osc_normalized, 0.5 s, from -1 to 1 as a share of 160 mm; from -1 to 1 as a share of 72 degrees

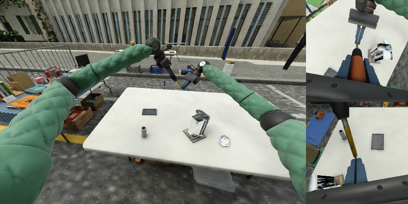R 904 -115 320, -30 64 -71, 91 42 -1, 2. L 854 -11 450, 27 -55 -79, -90 -43 -1, 30. Base. Camera 155 12 678, 82 12 -56, 14 -99 0

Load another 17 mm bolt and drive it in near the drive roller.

[-0.018, 0.021, 0.023, 0.000, 0.000, 0.000, 1.00, 0.000, 0.000, 0.000, 0.000, 0.000, 0.000, 1.00, 0.000, 0.000, 0.000]
